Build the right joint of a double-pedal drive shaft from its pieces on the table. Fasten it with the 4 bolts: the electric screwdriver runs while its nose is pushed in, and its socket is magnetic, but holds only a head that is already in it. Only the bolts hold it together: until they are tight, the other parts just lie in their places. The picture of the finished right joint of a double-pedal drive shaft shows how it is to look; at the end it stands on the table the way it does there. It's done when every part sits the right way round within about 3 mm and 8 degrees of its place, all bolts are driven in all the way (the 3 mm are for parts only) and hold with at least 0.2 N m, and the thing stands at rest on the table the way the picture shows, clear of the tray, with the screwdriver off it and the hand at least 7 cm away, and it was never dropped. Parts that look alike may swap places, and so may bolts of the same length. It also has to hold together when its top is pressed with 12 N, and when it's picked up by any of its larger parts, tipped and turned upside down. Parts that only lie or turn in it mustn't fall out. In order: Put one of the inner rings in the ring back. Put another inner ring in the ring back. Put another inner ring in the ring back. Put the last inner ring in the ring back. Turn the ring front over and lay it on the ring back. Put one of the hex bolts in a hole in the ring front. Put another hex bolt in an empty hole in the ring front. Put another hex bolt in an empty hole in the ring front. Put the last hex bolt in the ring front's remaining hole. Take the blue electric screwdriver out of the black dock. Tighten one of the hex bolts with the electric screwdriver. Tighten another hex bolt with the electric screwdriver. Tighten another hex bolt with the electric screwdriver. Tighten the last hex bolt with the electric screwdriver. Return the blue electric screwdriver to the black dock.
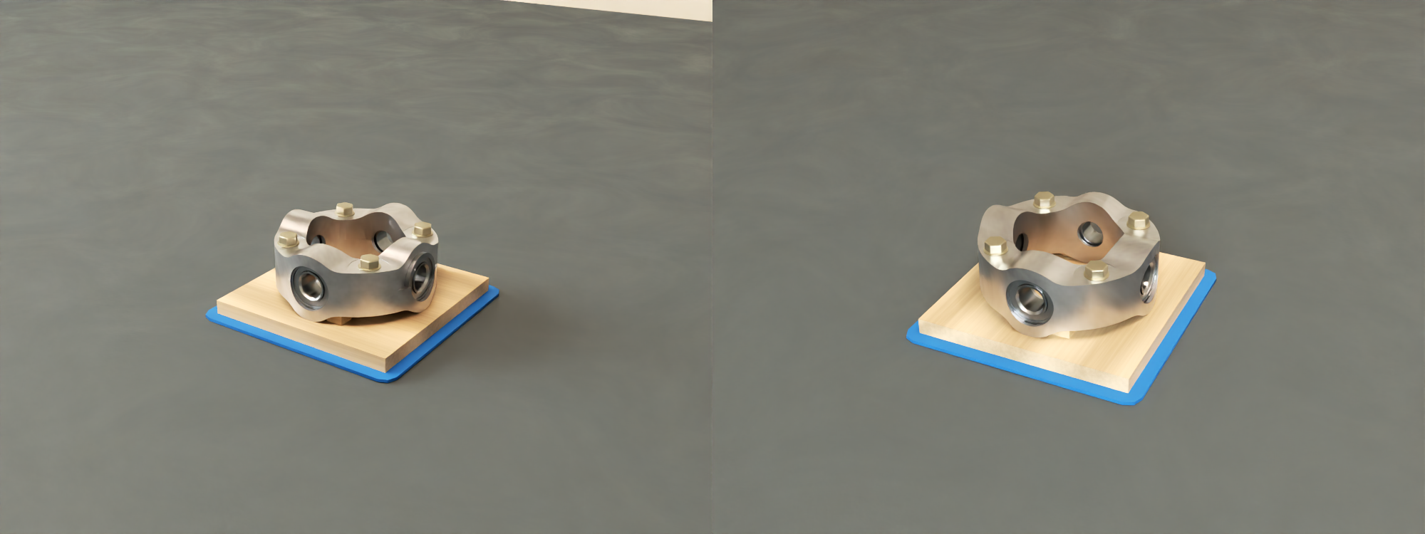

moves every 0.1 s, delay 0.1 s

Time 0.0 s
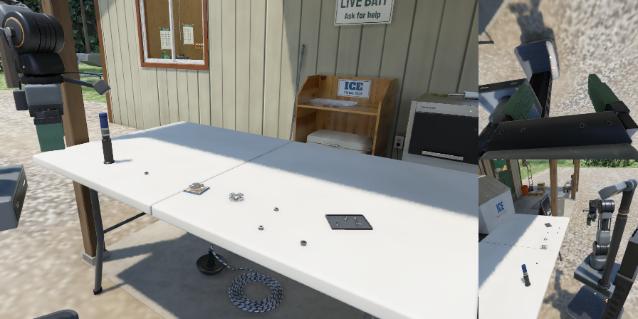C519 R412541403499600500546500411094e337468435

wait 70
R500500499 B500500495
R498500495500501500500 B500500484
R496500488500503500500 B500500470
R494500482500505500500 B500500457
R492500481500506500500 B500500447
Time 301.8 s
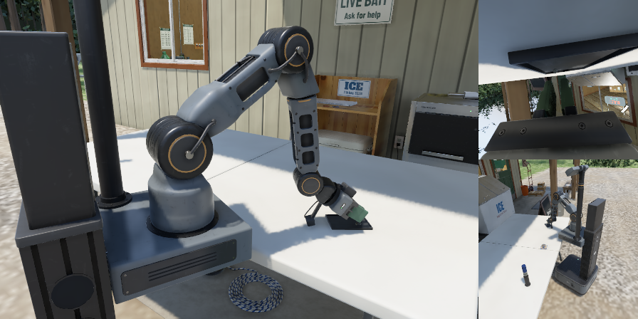C519 R589609453582557507491501600012e527499439

R500507500
R500506500
R500504500
hold
hold
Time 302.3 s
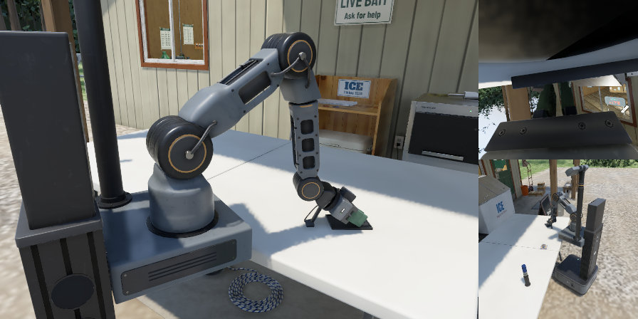C519 R589611453582557507491501600012e529501440

R500500500500500500488
hold
hold
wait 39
R500499500
R500497500
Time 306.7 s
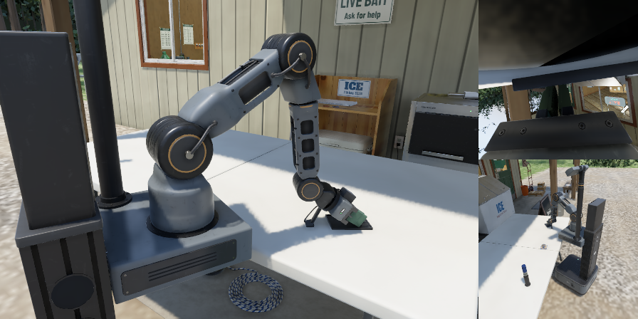C519 R589612453582557507491501600006e529501440

R497493501
R492488504499501500500
R481484510496504502500
R468483517492508505500
R459486521491510507500
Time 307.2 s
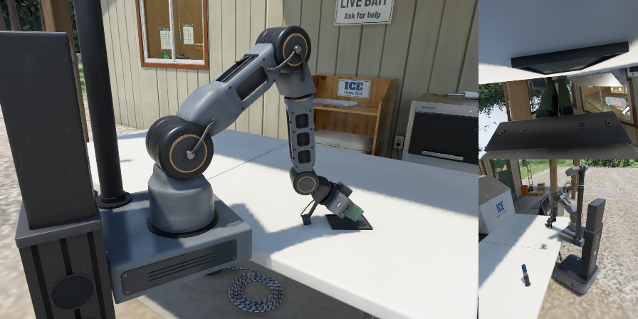C519 R585607455581558504493503600006e524497441

R455490523492511509500
R453494523494511512500
R453496522497511513500
R454497521500512515500
R454497521502513517500
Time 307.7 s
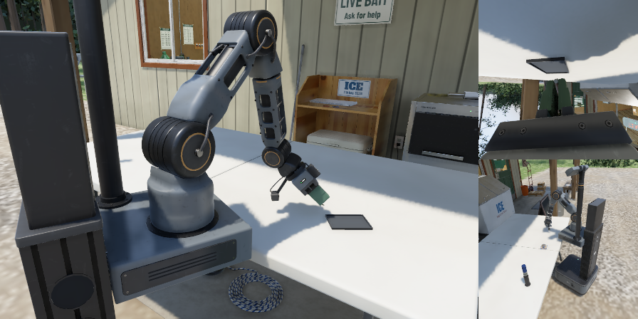C519 R563602466569570482510516598006e507489451

R454497522505513518500
R454497522508513519500
R454497521510514521500
R454498521512514522500
R454499520513514522500
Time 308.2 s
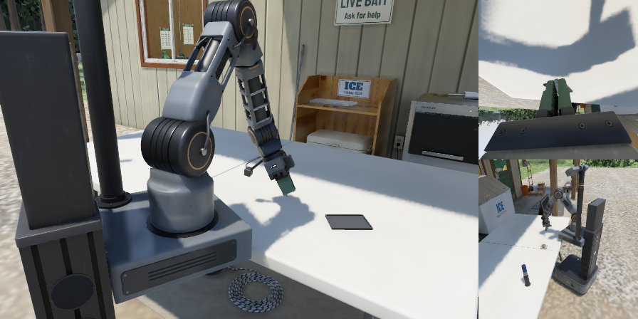C519 R536600478534591478530511595006e495482450

R455499520514514521500
R455500520514514521500
R454500520514514521500
R454501521514514519500
R455501521514513517500
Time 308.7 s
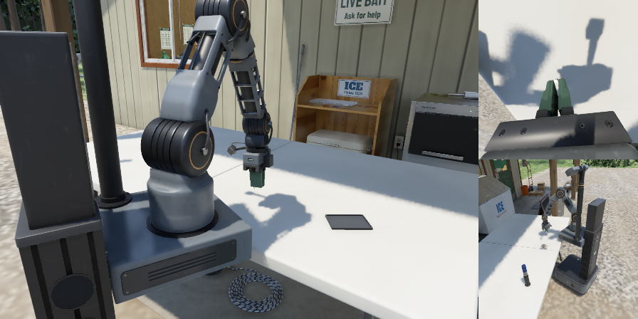C519 R514600487499600495548505588006e492480448

R456503521513512516500
R455504521512511514500
R454505521511511512500
R454506520510510509500
R455507518508509507500
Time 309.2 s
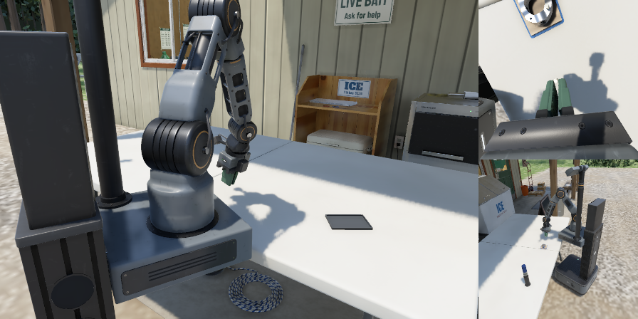C519 R488602499474594522567501575006e486480451

R454508519507508505500
R462509516505506503500
R473511511502504502500
R486509506
R494507503
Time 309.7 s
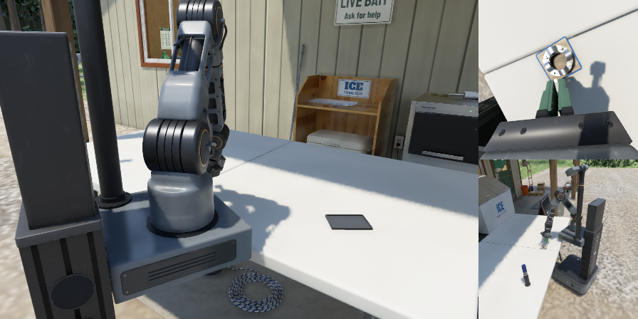C519 R469607507471590533574499567006e478484458

hold
hold
R500500500
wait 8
R500501500
R500502500
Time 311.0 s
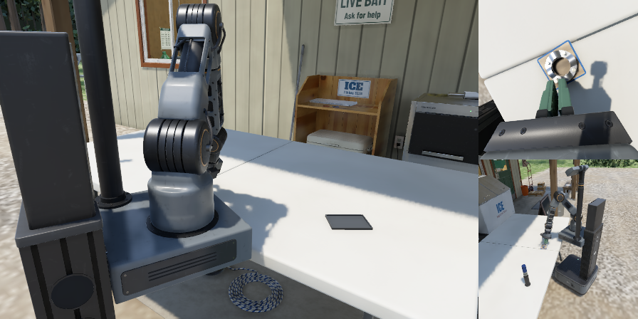C519 R468608507471590533574500567006e478485459

hold
R500501500
R500501499
R500502499
R500502500
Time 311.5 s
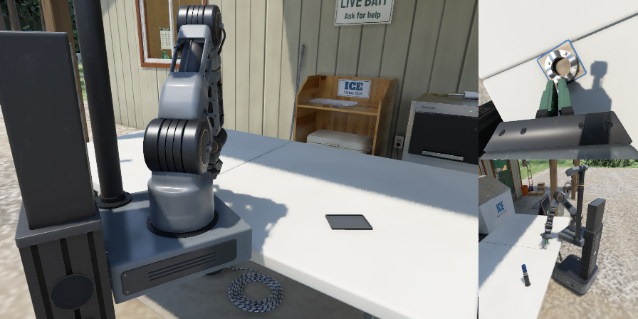C519 R468609507471590533574500567006e478485460

R500502500
R500502500
R500502500
R500502501
hold
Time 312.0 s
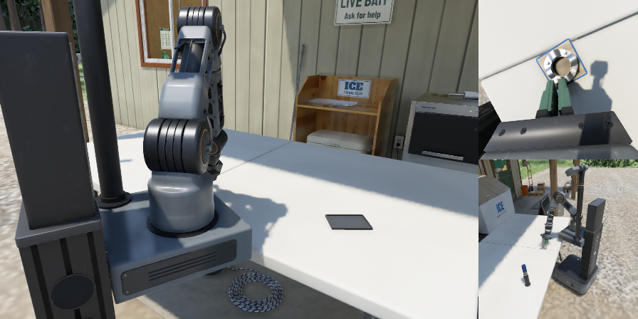C519 R468610507471590533574500567006e478486460

R500502500
hold
hold
hold
hold
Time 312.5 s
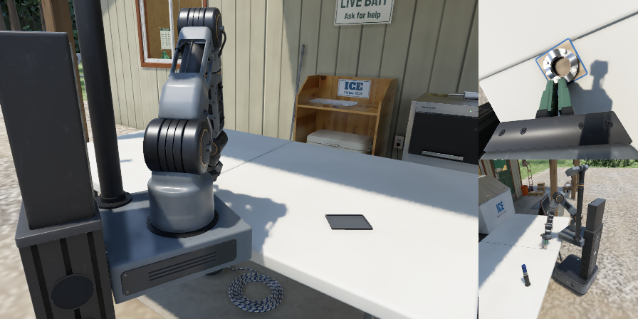C519 R468611507471590533574500567006e478486461

hold
R500500500500500500514
R500500500500500500506
hold
hold
hold
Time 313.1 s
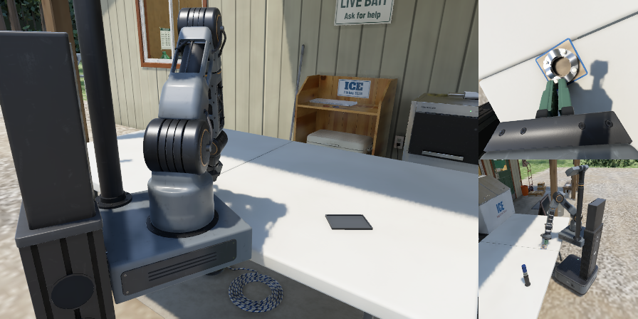C519 R468611507471590533574500567006e478486461

hold
hold
hold
hold
hold
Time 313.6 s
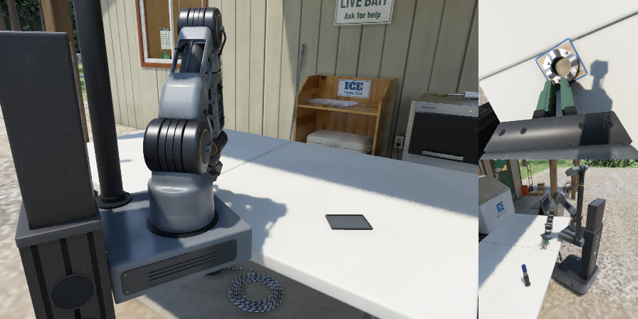C519 R468611507471590533574500567012e478486461

hold
hold
hold
hold
hold
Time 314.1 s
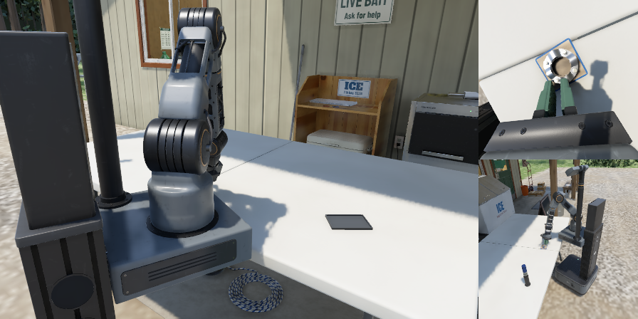C519 R468611507471590533574500567012e478486461

hold
hold
hold
hold
hold
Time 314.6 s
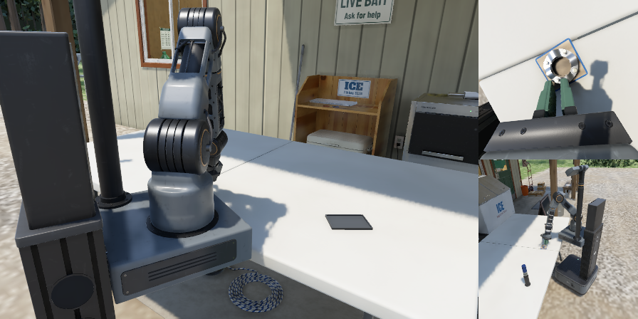C519 R468611507471590533574500567012e478486461

hold
hold
hold
hold
hold
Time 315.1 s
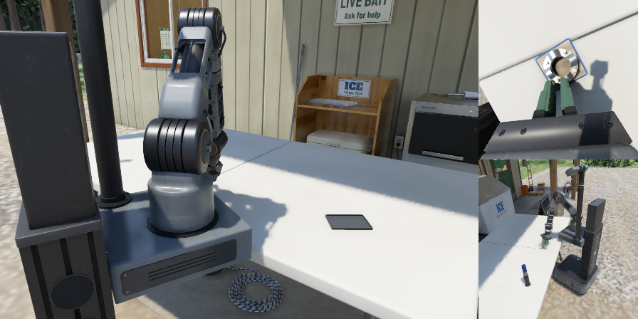C519 R468611507471590533574500567012e478486461

hold
hold
hold
hold
hold
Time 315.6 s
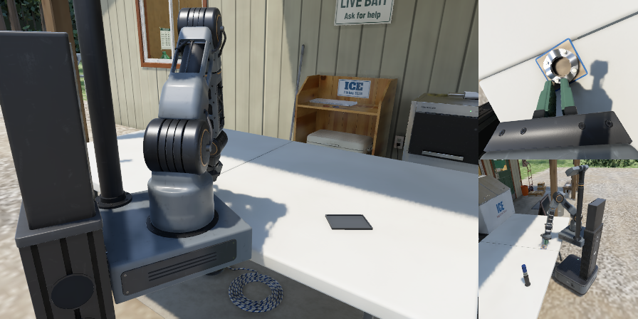C519 R468611507471590533574500567012e478486461

hold
hold
hold
hold
hold
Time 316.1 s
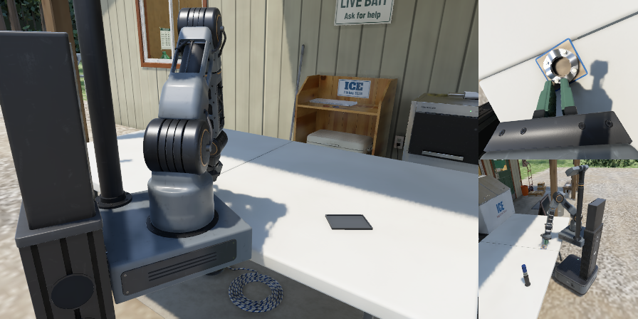C519 R468611507471590533574500567012e478486461

hold
hold
hold
hold
hold
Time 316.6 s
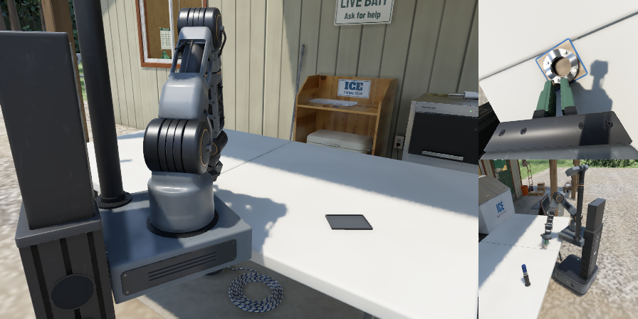C519 R468611507471590533574500567012e478486461

hold
hold
R500499500
R500497499
R501491499500501501540
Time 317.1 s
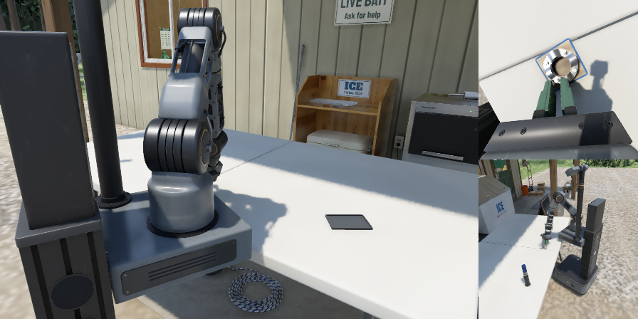C519 R468610507471590533574500567012e478486461

R501483499501502502540
R501471500502504505540
R501459502501508510540
R501450504499511515540
R500447505496511516538
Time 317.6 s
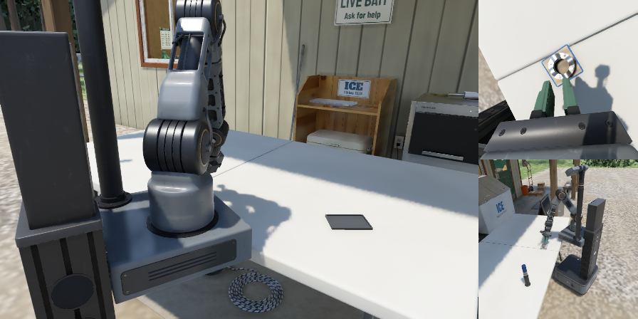C519 R469596508465586537580507560027e479477448

R499446506492509514500
R499447507488508510500
R499449506484507505500
R498449506482507500500
R498451506481509493500
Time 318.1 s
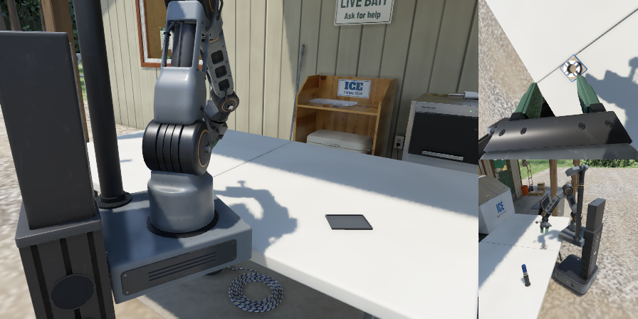C519 R469569510456586527585531543060e476470433

R498454506481511487500
R498459507483513483500
R499467507486514481500
R499478507489513481500
R499488506492512483500
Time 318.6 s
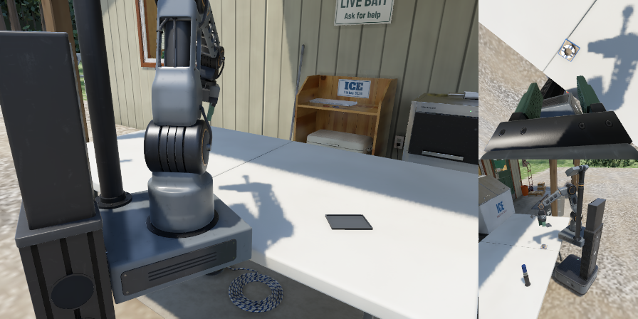C519 R469548513485599506598514515060e472469431

R498496504494509488500
R499501501496505494500
R500502500
hold
hold
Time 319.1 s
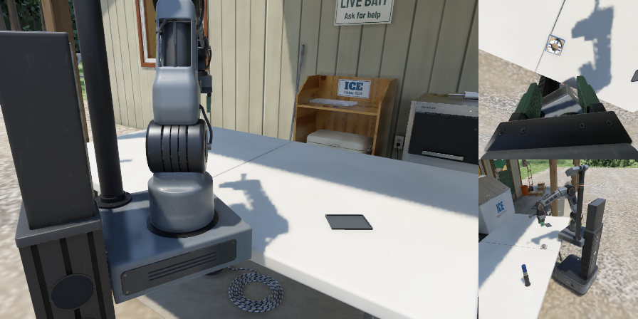C519 R468546515500600499600500503060e470470434

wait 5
R501500500 B500500496
R504500500500501500500 B500500488
R510500499500503500500 B500500477
R515500498500504500500 B500500466
R518500497500504500500 B500500457
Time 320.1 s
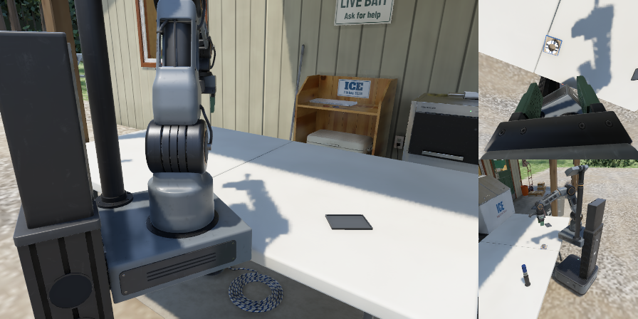C519 R475546514500600499600500497060e473470433

R518500496500504500500 B500500448
R517500496500505500500 B500500440
R515500495500504500500 B500500434
R514500495500504500500 B500500428
R512500495500503500500 B500500424
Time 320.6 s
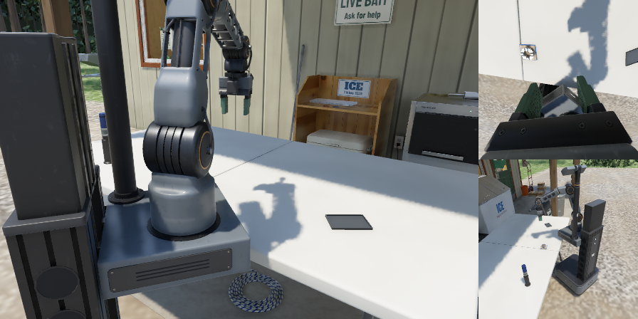C519 R506547504499600500595501469060e481470428

R509499495500503499500 B500500419
R507499495500502499500 B500500416
R506500496500502500500 B500500415
R504500497 B500500415
B500500418
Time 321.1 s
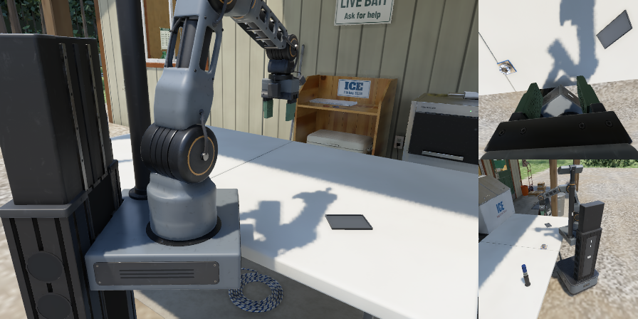C519 R535546485500600500581500441060e486470420

R498500501 B500500420
R497500503500499500500 B500500424
R496500505500498500500 B500500430
R495500506500498500500 B500500436
R495500508500497500500 B500500444
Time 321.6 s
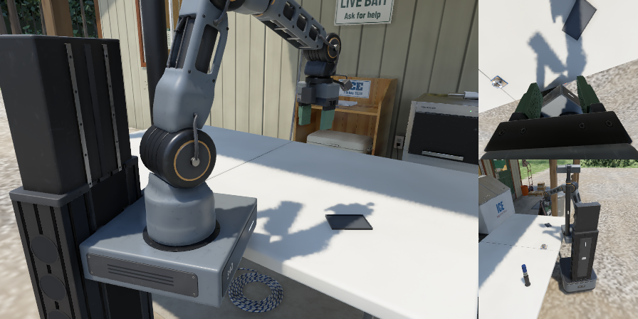C519 R554546461499600500562500422060e490470412

R494500511500497500500 B500500452
R493500513500496500500 B500500462
R492500515500496500500 B500500471
R492500515500496500500 B500500482
R492500516500495500500 B500500492
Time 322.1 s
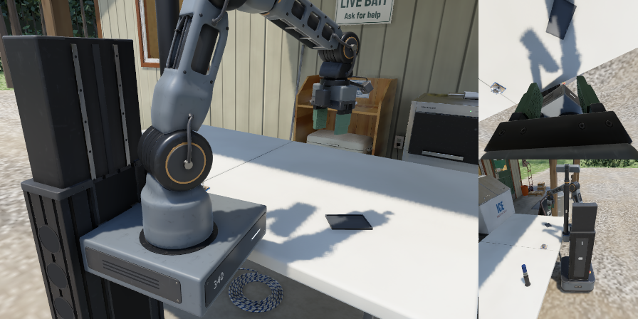C519 R560546451499600500554500416060e491470408

R491500517500495500500 B496500499
R493500514500496500500 B488500501
R494499509 B478500501
R496499504 B468500500
B458500500
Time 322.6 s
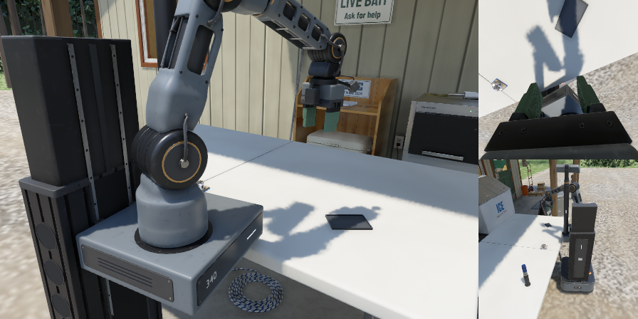C519 R551546459499600500558500419060e484470414

R499500501 B451500500
B444500500
B439500500
B434500500
B429500500
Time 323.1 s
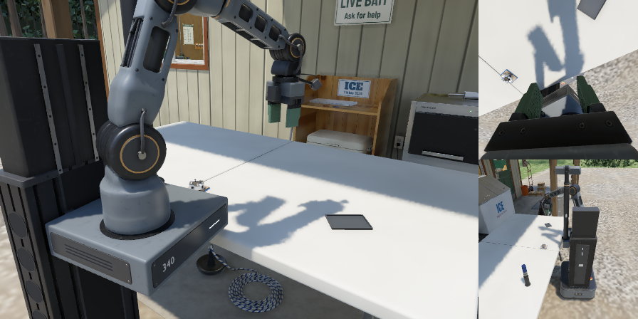C519 R529546471499600500558500419060e464470424

B428500500
B428500500
B430500500
B430500500
B435500500
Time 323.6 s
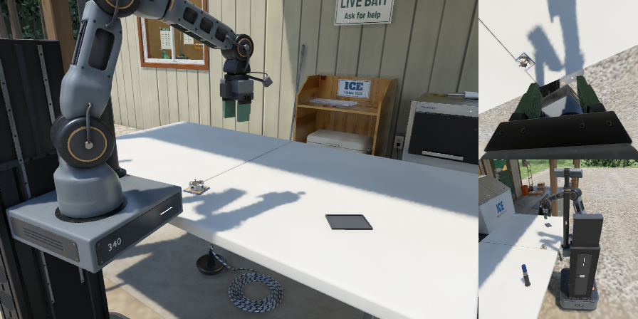C519 R493546489499600500558500419060e424470444

B442500500
B448500499
B454500499
B464500500
B473500500
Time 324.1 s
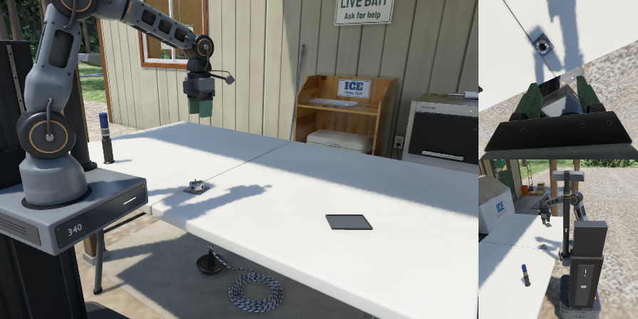C519 R468546502500600500558500419060e401470456

B483500500
hold
R500500501500499500500 B499500505
R499500503500498500500 B501500513
R494500509500497500500 B500500524
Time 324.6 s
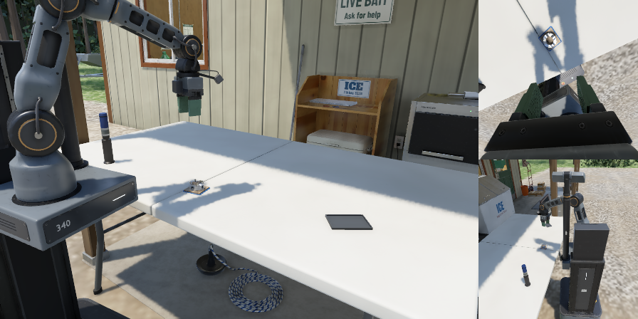C519 R463546506499600500560500420060e397470459

R491500513500496500500 B500500534
R491500515500496500500 B500500543
R490500514500496500500 B500500551
R489500513500496500500 B500500559
R489500512500496500500 B500500566
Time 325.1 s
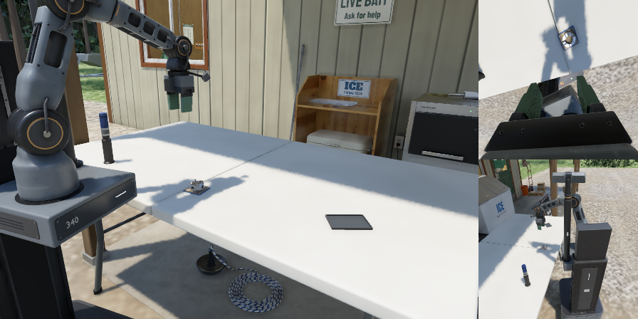C519 R451546523500600499573500432060e396471464

R490499510501496500500 B500500572
R491500508501497500500 B500500576
R492500506500497500500 B500500581
R493500505 B500500584
R494500504500498500500 B500500587
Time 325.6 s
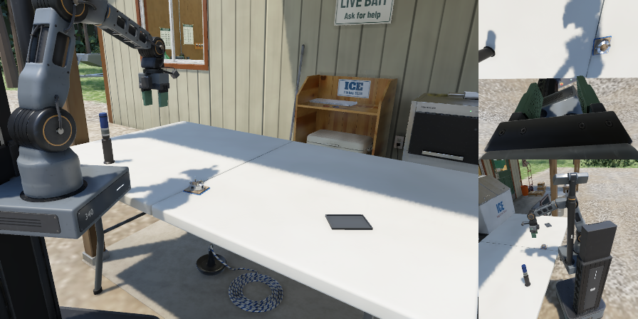C519 R423546546500600500591500459060e390471473

R495499502 B500500586
B500500586
R499500500 B500500584
R501500499 B500500581
R504500499 B500500576
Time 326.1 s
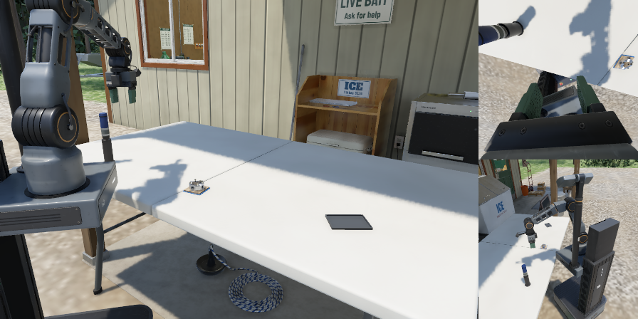C519 R386546561500600500600500493060e379471481

R507500499500501500500 B500500570
R509500499500502500500 B500500565
R510500499500503500500 B500500558
R512500499500503500500 B500500550
R514500499500504500500 B500500542
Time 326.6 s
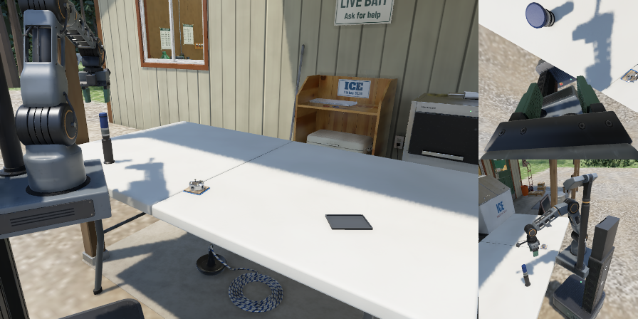C519 R365546563500600500599500512060e374471483

R515500500500504500500 B500500532
R517500500500504500500 B500500522
R518500500500504500500 B500500512
R518499500500505500500
R516499501500504500500
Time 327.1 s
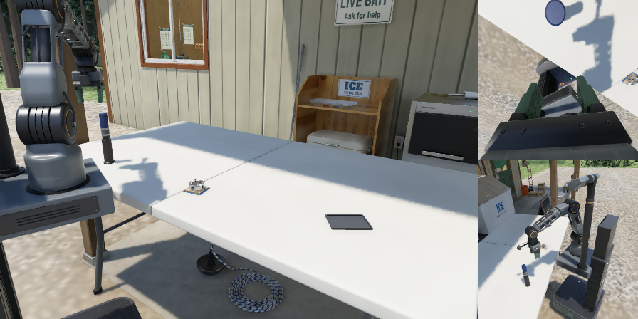C519 R361546563500600500599500515060e373470483

R512500500500503500500
R507500500
R503500500500501500500
hold
hold
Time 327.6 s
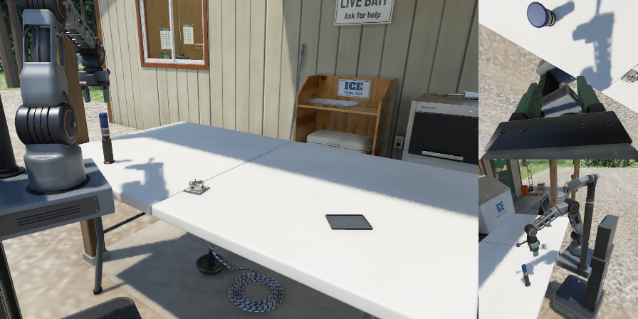C519 R366546563500600500599500511060e374470483

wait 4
R500499500
R500498501
R499497505
R497498512
R494502524500499500500
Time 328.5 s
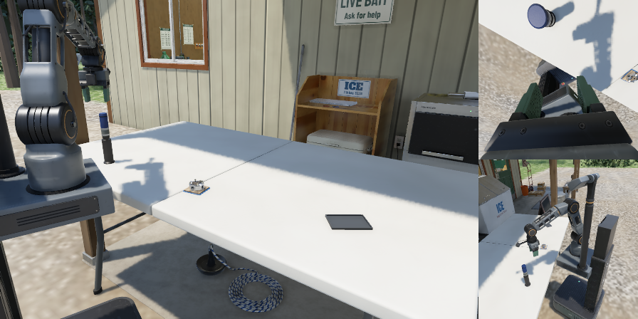C519 R366545565500600500599500511060e374471485

R490508537
R488515545500498500500
R487520546
R490521539
R493518526501499500500
